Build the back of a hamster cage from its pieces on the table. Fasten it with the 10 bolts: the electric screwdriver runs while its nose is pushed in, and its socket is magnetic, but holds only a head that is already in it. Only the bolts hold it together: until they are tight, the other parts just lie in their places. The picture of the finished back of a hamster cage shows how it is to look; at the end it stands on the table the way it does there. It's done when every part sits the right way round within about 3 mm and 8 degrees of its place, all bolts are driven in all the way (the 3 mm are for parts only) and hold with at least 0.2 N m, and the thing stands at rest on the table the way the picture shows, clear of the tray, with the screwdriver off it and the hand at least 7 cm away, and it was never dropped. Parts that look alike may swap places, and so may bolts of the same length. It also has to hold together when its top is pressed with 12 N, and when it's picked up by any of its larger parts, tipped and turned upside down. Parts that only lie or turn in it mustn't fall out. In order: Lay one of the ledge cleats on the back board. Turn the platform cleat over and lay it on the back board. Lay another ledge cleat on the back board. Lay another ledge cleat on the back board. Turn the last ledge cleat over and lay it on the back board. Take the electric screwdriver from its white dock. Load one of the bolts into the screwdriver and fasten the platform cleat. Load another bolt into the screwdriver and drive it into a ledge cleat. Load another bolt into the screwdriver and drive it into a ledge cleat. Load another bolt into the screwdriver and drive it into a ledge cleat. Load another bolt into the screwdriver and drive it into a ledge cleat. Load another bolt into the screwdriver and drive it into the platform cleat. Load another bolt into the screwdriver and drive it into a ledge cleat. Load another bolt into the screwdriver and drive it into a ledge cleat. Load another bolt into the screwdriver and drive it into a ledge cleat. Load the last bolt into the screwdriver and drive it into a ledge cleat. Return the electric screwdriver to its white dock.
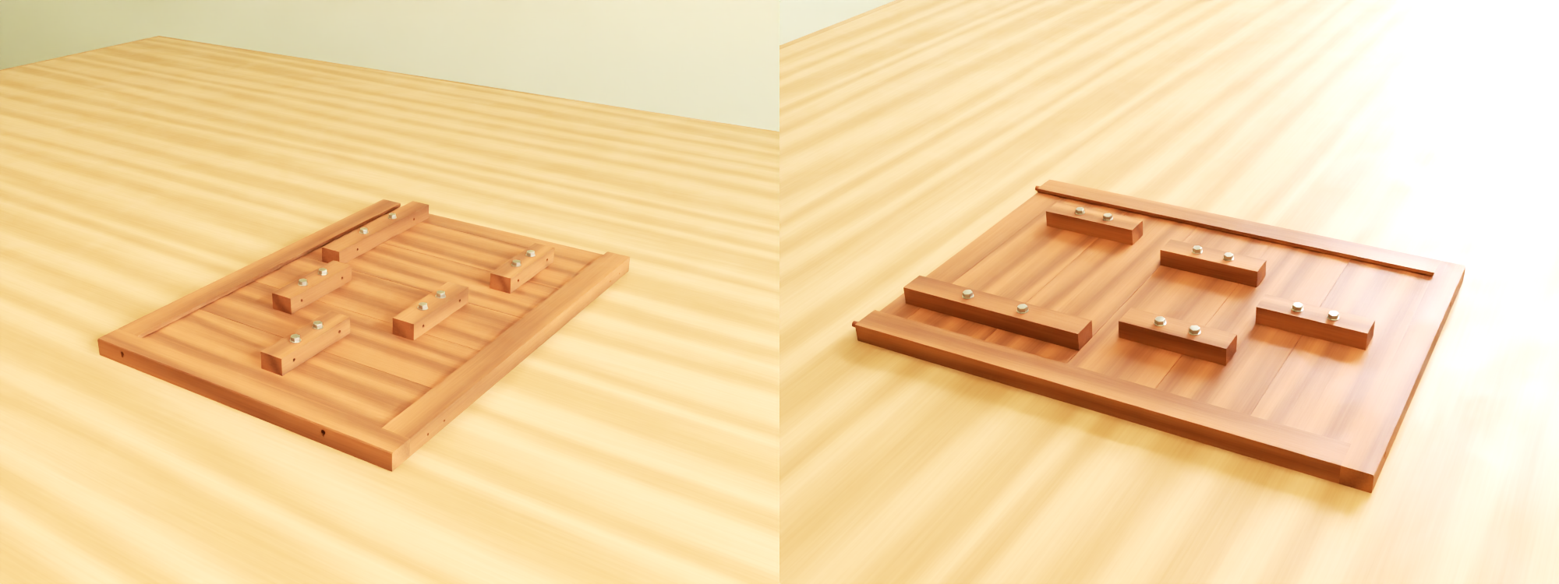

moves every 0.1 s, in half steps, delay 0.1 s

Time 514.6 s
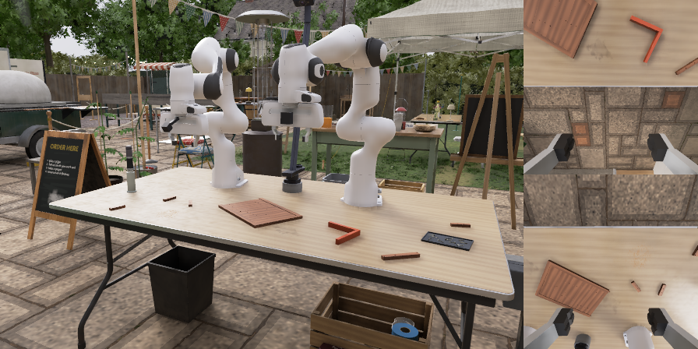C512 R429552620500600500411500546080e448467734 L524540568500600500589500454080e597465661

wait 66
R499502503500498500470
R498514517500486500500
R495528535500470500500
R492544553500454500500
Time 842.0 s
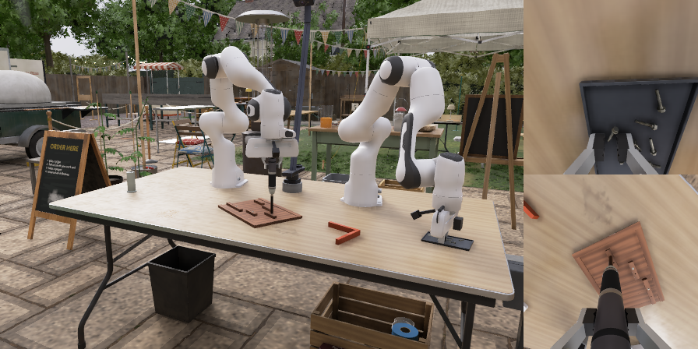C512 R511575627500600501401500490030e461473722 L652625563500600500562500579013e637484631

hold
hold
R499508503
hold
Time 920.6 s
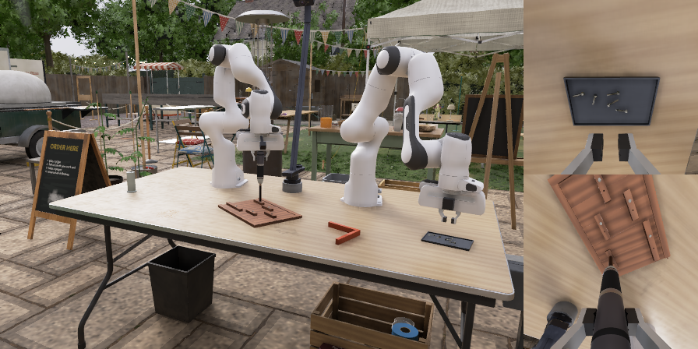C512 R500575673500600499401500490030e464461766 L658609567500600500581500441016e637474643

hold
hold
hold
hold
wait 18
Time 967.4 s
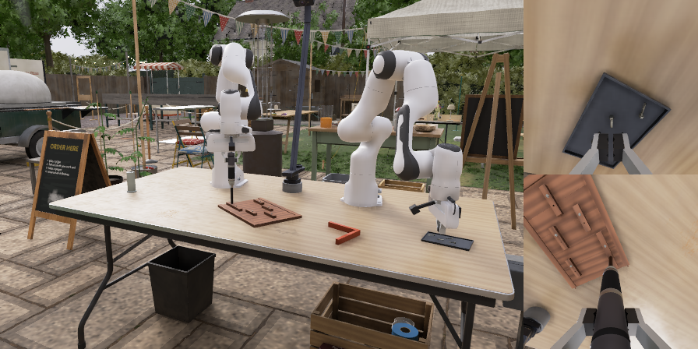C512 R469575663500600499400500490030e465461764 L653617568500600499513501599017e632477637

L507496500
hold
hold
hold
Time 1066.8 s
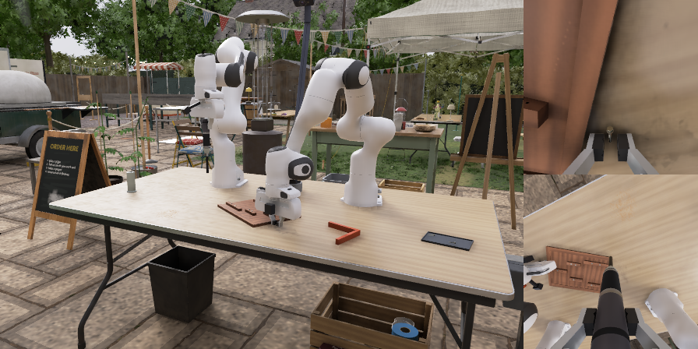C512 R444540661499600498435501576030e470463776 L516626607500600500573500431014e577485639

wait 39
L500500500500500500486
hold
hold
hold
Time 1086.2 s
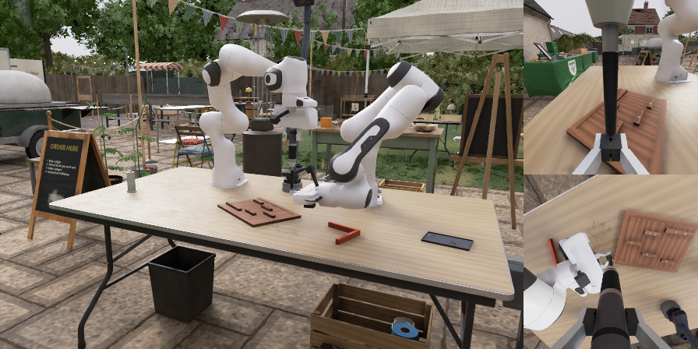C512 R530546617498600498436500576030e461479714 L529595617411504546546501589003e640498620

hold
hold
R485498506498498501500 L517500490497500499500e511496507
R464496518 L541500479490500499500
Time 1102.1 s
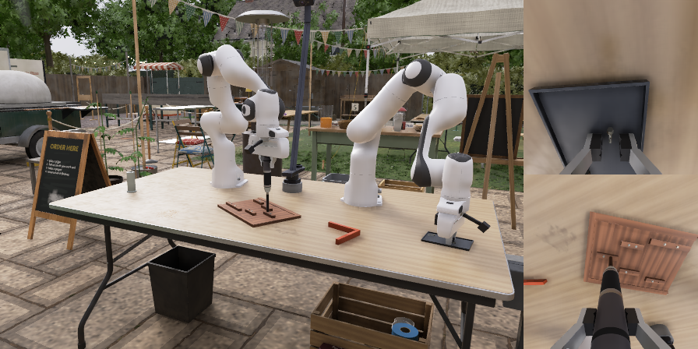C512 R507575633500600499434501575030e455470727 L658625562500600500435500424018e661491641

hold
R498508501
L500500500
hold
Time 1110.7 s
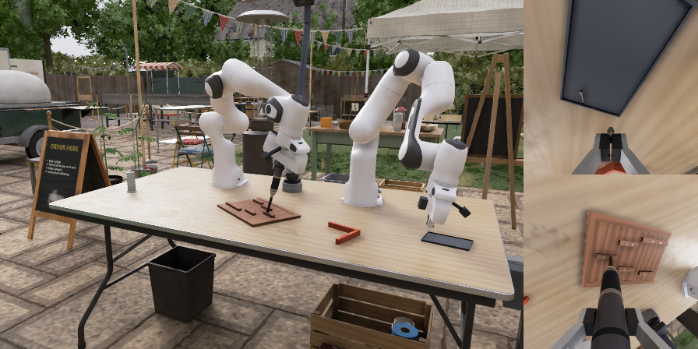C512 R518578620475593528439463570030e465492702 L640613570481598510480506402002e654481648

R530492469509500508500 L409486539534436519500
R516458479498500501500 L407484538538436517500
R510428494493500495500 L407484538541436515500
R508404498488500491500 L408484540546438515500
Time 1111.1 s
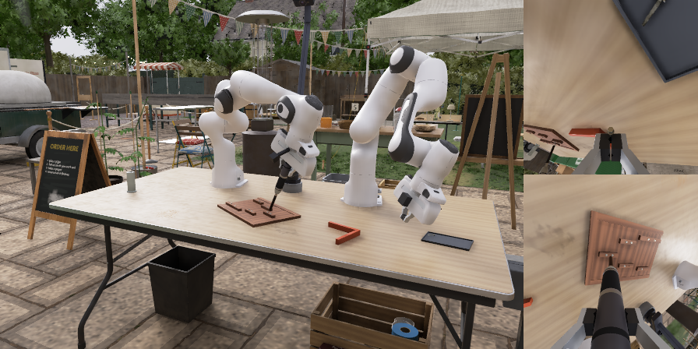C512 R523573615471590532441456568030e476507695 L621610578461590520525531408002e651478649

R510402501487500489500 L407486543549442513500
R509402504487500489500 L409486542551444512500e498502492
R507400505486500487500 L409486539553446508500
R509402504481502483500 L411486538555448507500
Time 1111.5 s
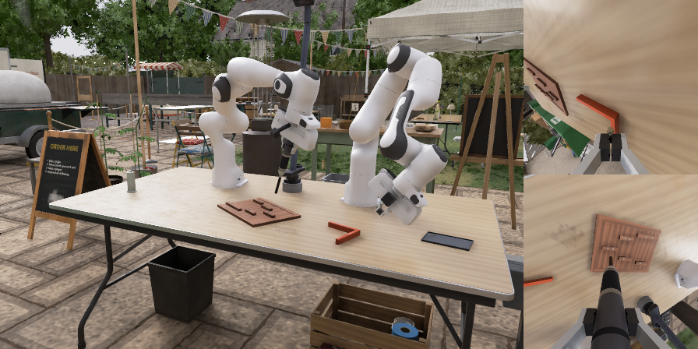C512 R525550615479595522437470572030e472492703 L600606588442575530557565449002e649477647

R512406505476502479500 L410486541559452505500
R515432505473500477500 L410486541561454506500
R512466505473500477500 L408484537563458505500e503516477
R507500505481502483500 L408484537566460501500
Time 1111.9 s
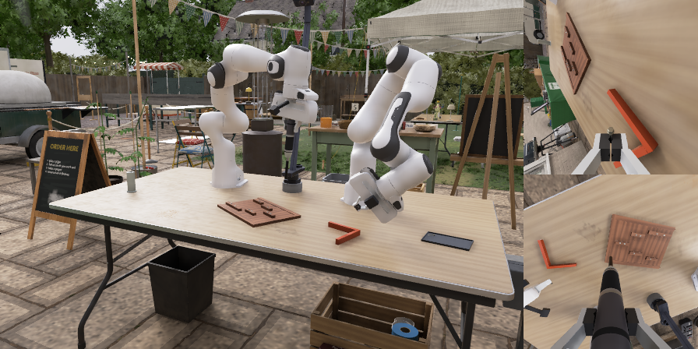C512 R528537616495600503435495576030e465479715 L580603596427558537563578503002e647479643

R504514502491502492500e482486517 L411486538567464500500
R500516500 L412488540569468499500
L411488538570472501500
L410488536571476498500
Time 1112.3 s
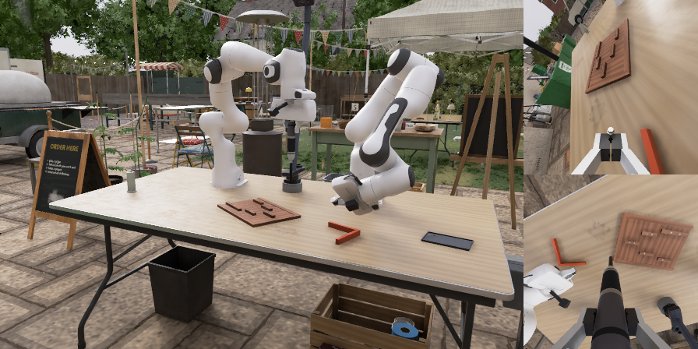C512 R529539617499600499435500576030e463477717 L564601603419540542558565550002e647483638

L410488536572478497500e501542453
L411488538572482497500
L412488540572486497500
L417490537562492499500
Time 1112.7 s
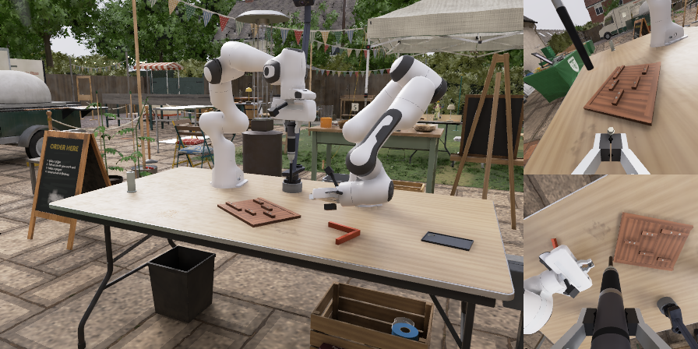C512 R529539617499600499435500576030e463477717 L542598611412515546548520585002e645493626

L426490532547494498500
L444490523527498498500
L463490517
L483494507
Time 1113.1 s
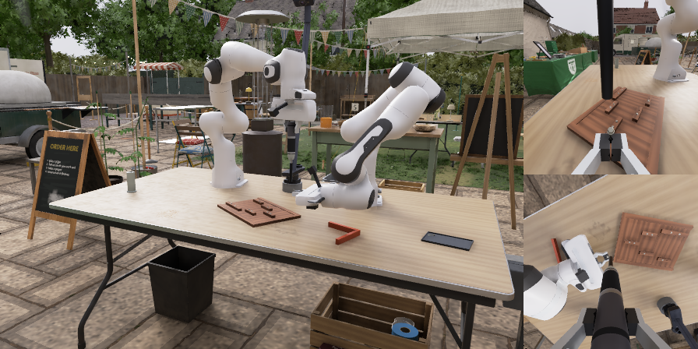C512 R529539617499600499435500576030e463477717 L530596616411505546546499589002e642498620

hold
hold
L500500500
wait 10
R501508502
R505524504
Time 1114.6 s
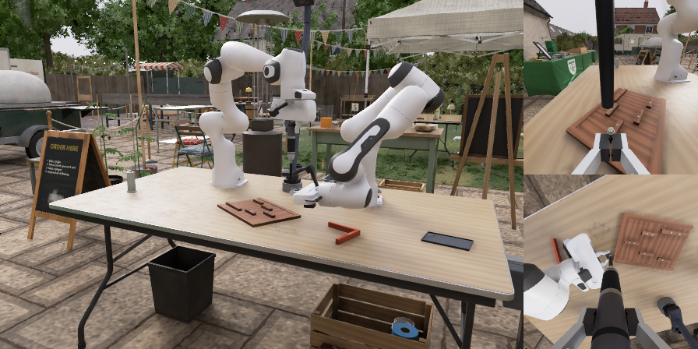C512 R529539617499600499435500576030e463477717 L529595617411505546546500589002e641498620

R505530504
R504524502
R500514500
R500510500
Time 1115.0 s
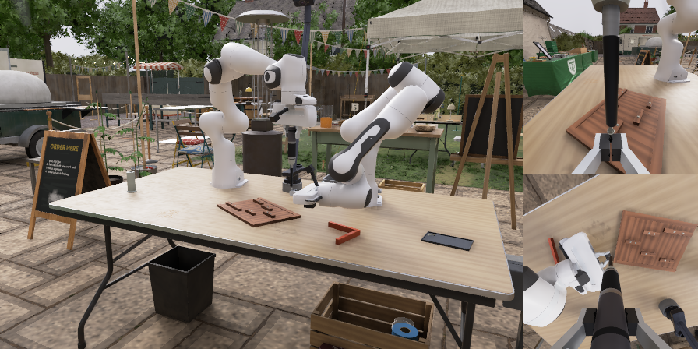C512 R529544617499600499435500576030e463478716 L529595617411505546546500589002e641498620

R500504500
hold
R500502500
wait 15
R502502496
R505502493500488500500
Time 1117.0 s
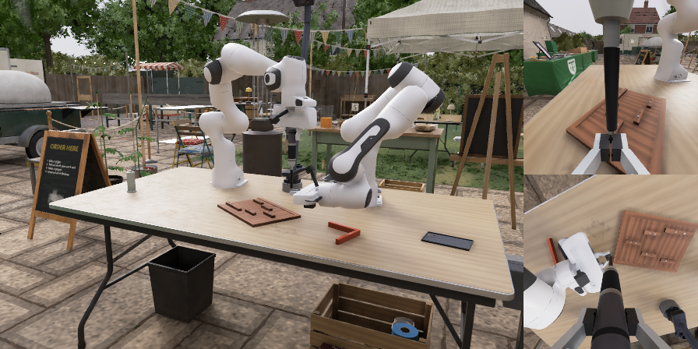C512 R529545617499600499435500576030e463478716 L529596617411505546546500589002e641498620

R504500495499450498500
R501500502499410498500 L500498500
R499498503499392498500
R501500502499390498500
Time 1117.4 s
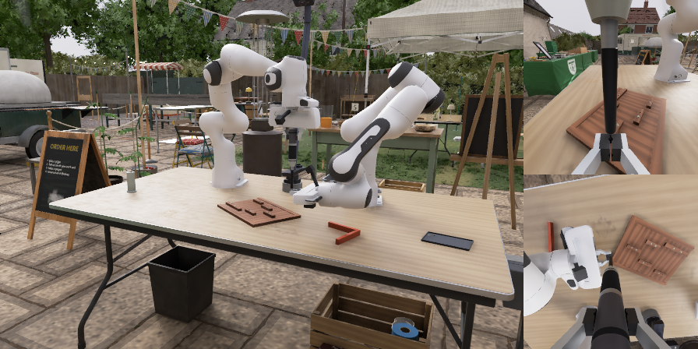C512 R530545617499600499413500549030e462479715 L529596617411505546546500589002e641498620

R500500500499392498500
R500498500500412500500e482506489
R502498499500492500500
R502500499500570500500
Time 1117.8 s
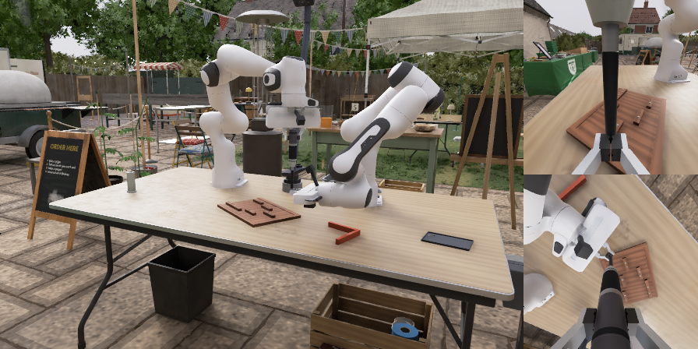C512 R530546617500600498403500475030e459479714 L529595617411505546546500589001e641498620

R502500499499606498500
R502500499499610498500
R501500497499610498500
R500500500500598500500
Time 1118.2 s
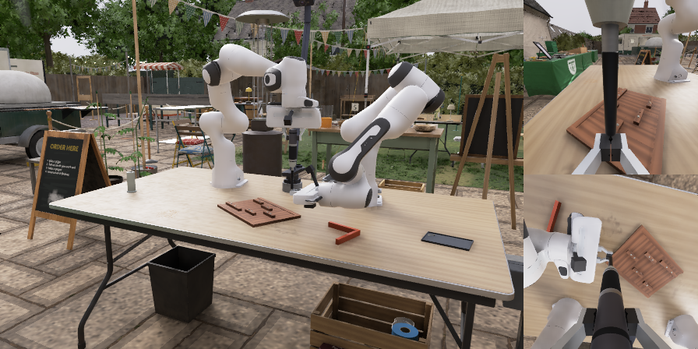C512 R530546617499600499412500548030e463478715 L529596617411505546546500589001e641498620

R500500500499558498500
hold
R500500500500502500500
hold
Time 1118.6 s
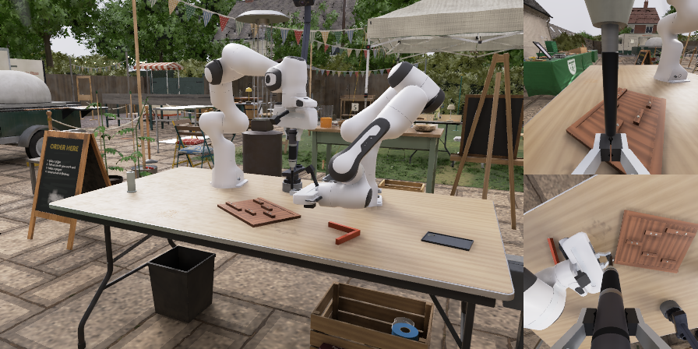C512 R530546617499600499435500576030e464478716 L529596617411505546546500589002e641498620

hold
hold
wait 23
L500500500500500500514
hold
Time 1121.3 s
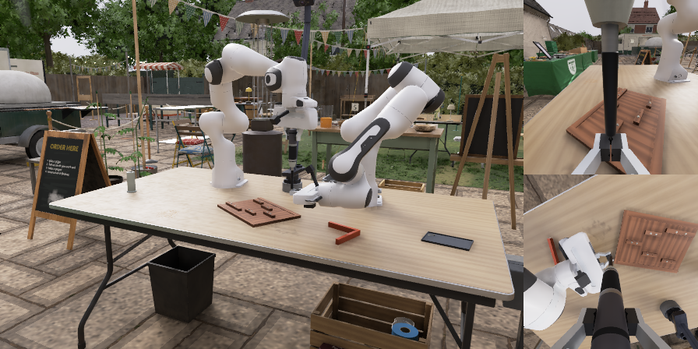C512 R530546617499600499435500576030e464478716 L529596617411505546546500589002e641498620

hold
hold
R498498501 L502500499
R483498510 L518498492496500500500e514496508
R461498525 L544498479489500502496
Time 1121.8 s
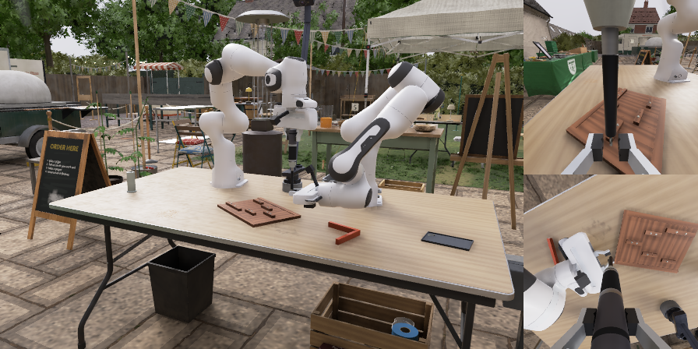C512 R530546617499600499435500576030e464478716 L529595617411505546546500589016e641498620

R446506550 L568502470469502502500
R442520575500500500500 L586506469447506501500
R447532588 L593508469433510500500
R453538590 L594510471426516499500
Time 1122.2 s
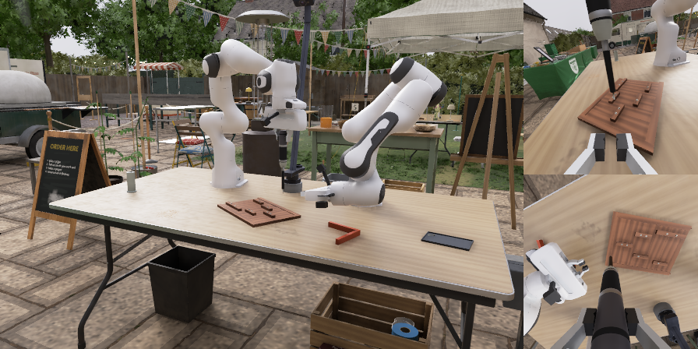C512 R520549626500600498435501576030e460470728 L542596612412514545547520586012e645492627

R456542588 L590512471426522499500
R458540587500498500500 L589512467427524498500e495458551
R463540579 L590510468429528497500
R467542567 L591510470431532496500
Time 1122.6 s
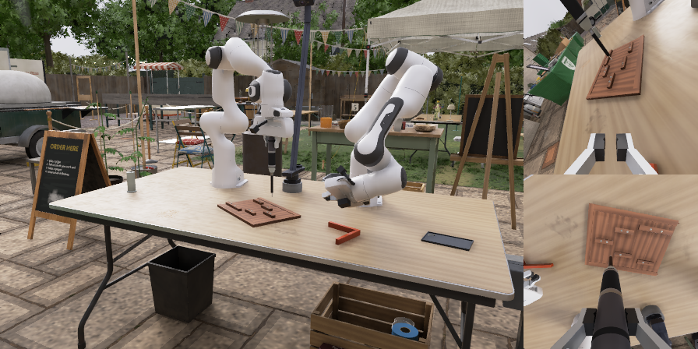C512 R510558645500600498434502576030e463463747 L561598606418539542557559557012e645481639

R478538545 L591512470434536494500
R488530523 L591512470436538493500
R494516510 L591510470438542492500e488476535
R498506504 L594510471439546491500
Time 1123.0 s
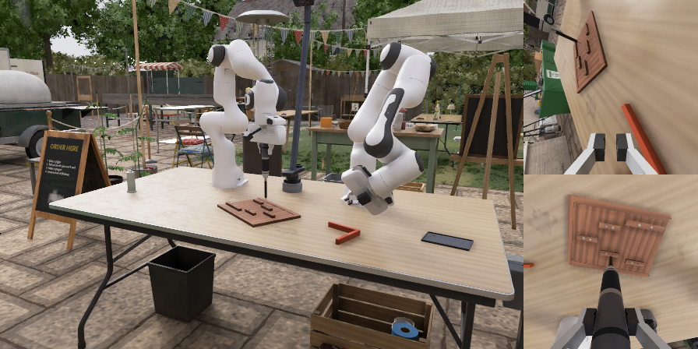C512 R505566655500600498434501575030e465462755 L583601599431563536568573500012e641473650

L592512472441550490500
L590514471445552488500
L591516470449554488500
L593518469453556486500
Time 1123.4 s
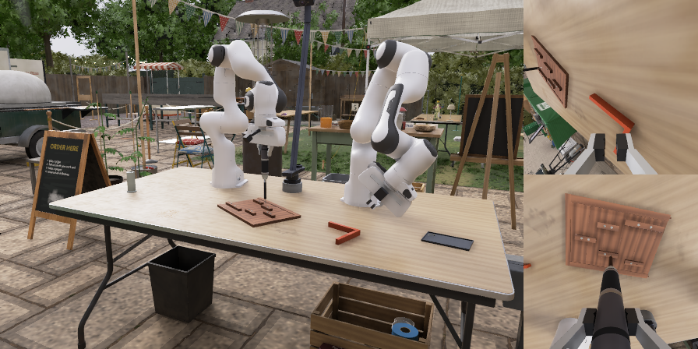C512 R505567656500600498434501575030e465462755 L600603594446579528564560452012e640471654

L593518469456558484500
L593518469457560481500
L593518469460562479500
L594520471464564477500
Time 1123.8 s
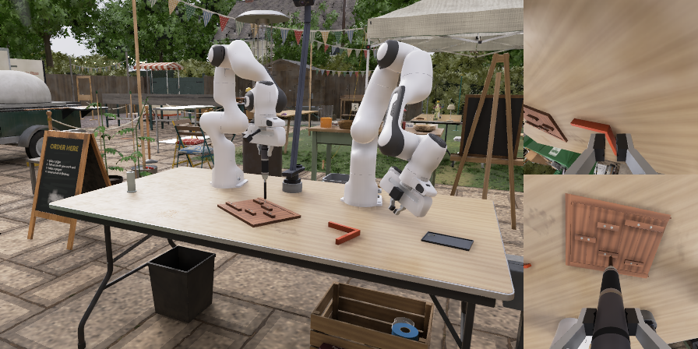C512 R505567656500600498434501575030e465462755 L620607587465592519539532414012e641471655

L595518468470564476500
L595516468473564474500e523514491
L584518470478560474500
L572524477482552478500
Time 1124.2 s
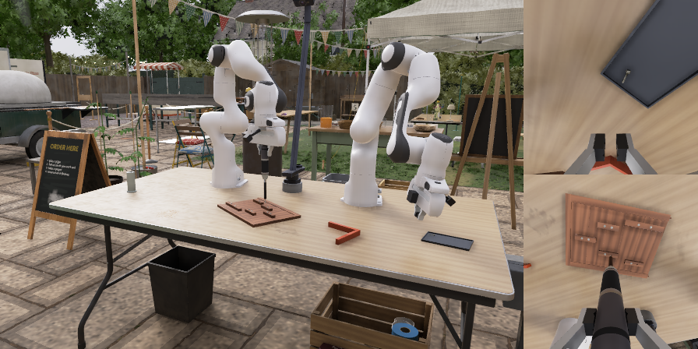C512 R505567656500600498434501575030e465462755 L640610581488599508497507400012e645473654

L545526486488534484500
L519528493
L501520497
hold
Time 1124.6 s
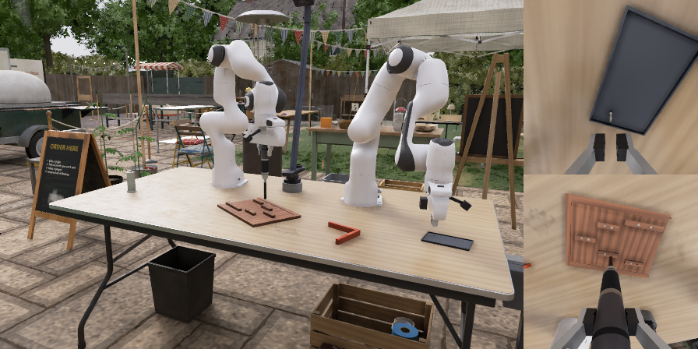C512 R505567656500600498434501575030e465462755 L651616578500600501471501404012e650477649

L500500500
L500500500500500500500
hold
hold
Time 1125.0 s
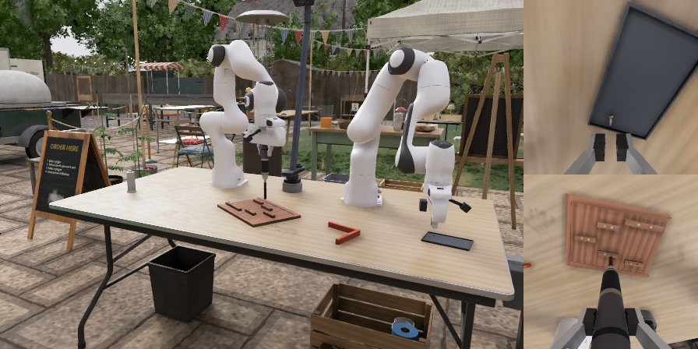C512 R505567656500600498434501575030e465462755 L651617578500600501472501404012e649477649

hold
hold
hold
hold
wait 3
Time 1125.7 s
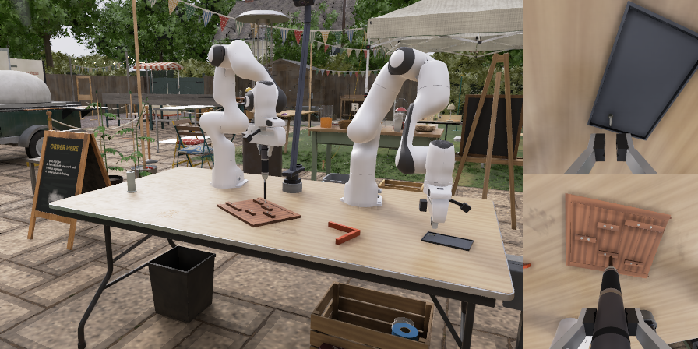C512 R505567656500600498434501575030e465462755 L651617578500600500472501404012e650477649

hold
hold
hold
hold
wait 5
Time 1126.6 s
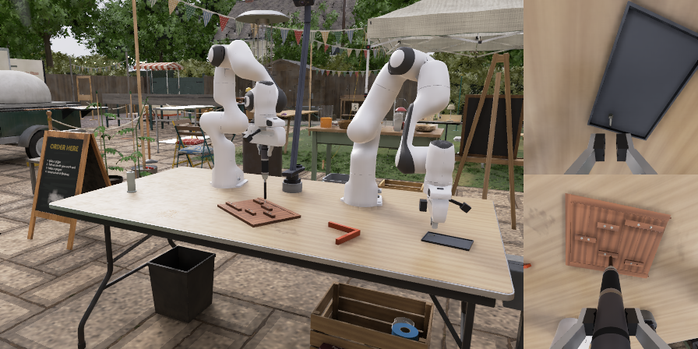C512 R505567656500600498434501575030e465462755 L651617578500600500472501404012e650477649

hold
hold
hold
hold
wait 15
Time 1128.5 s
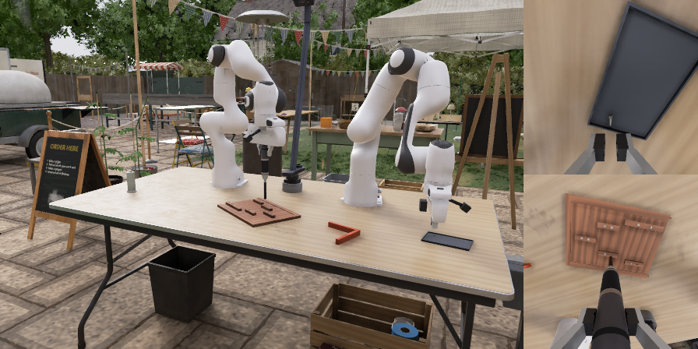C512 R505567656500600498434501575030e465462755 L651617578500600500472501404012e650477649

hold
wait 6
R501502502
R502506503
R502508503
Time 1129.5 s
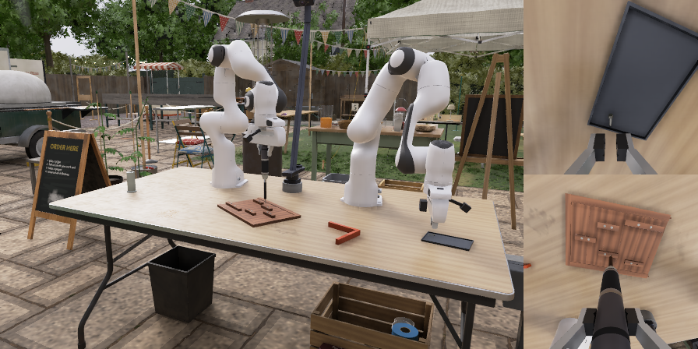C512 R505567656500600498434501575030e465462755 L651617578500600500472501404012e650477649

R501508502
R500506500
R500506500
R499504498
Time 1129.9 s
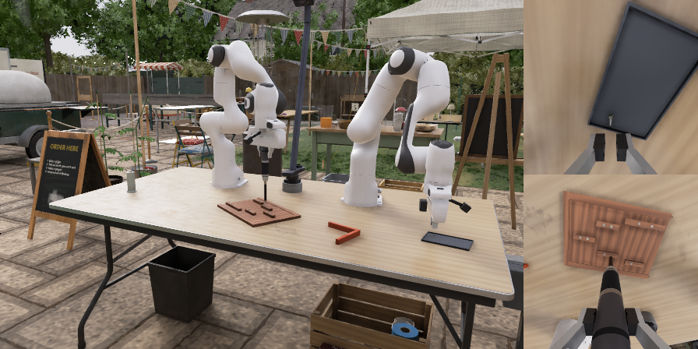C512 R505569656500600498434501575030e464462754 L651617578500600500472501404012e650477649

R500504500
R498504501
R498504501
R500502500
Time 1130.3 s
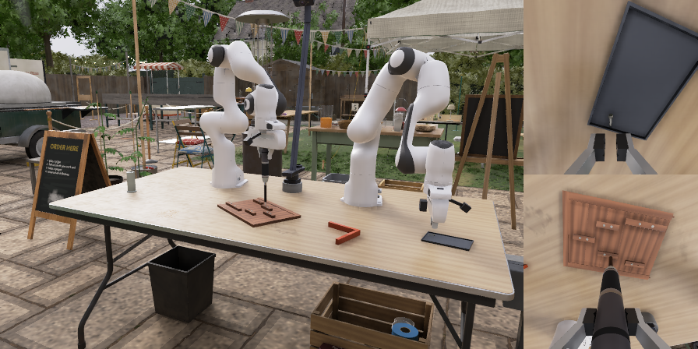C512 R505570656500600498434501575030e464462753 L651617578500600500472501404012e650477649

hold
hold
hold
hold
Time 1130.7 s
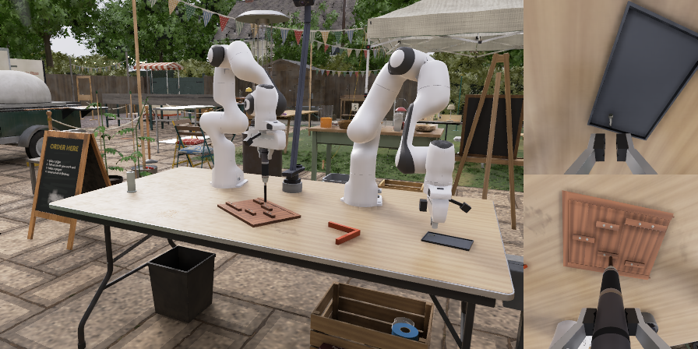C512 R505570656500600498434501575030e464462753 L651617578500600500472501404012e650477649

hold
hold
hold
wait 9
R498502501
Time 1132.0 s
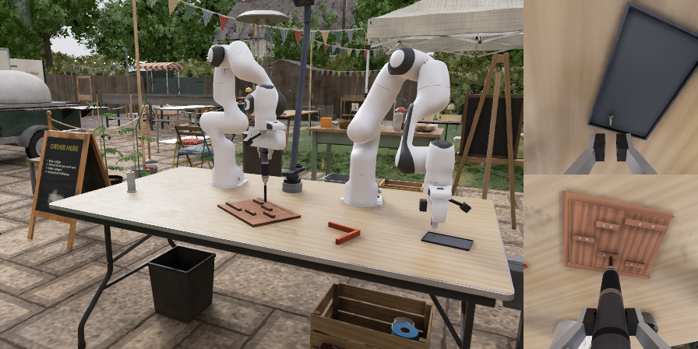C512 R505570656500600498434501575030e464462753 L651617578500600500472501404012e650477649

R498500504
R496500505
hold
R500498500
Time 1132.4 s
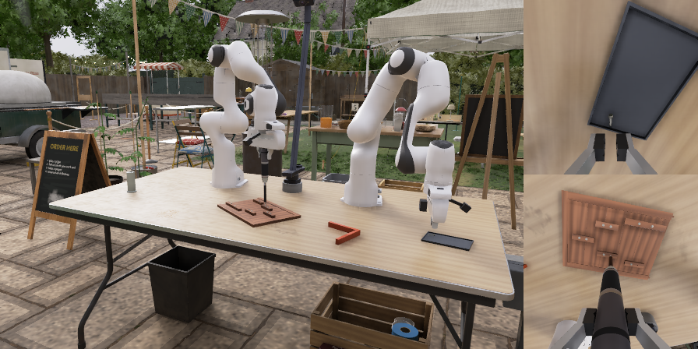C512 R505570657500600498434502575030e464462754 L651617578500600500472501404012e650477649

R503500498
R502502496
hold
hold
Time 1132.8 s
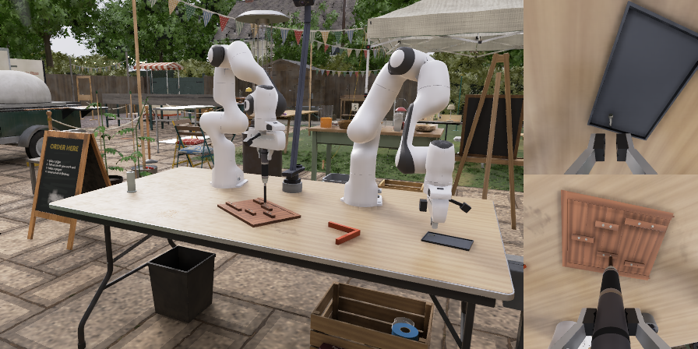C512 R505571656500600498434501575030e464462753 L651617578500600501472501404012e650477649

hold
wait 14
R500508500
R500520500
R500524500
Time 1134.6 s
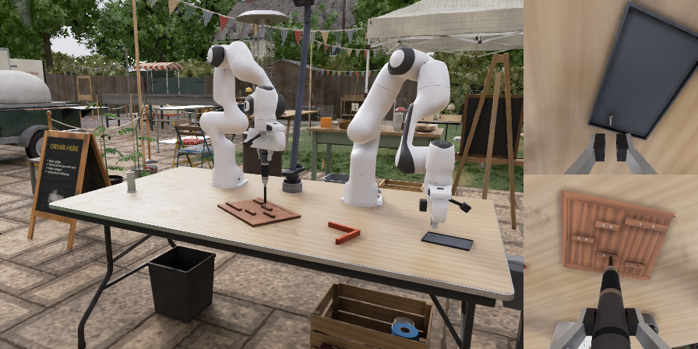C512 R505572656500600498434501575030e464462752 L651617578500600500472501404012e650477649

R500516500
R500512500
hold
hold
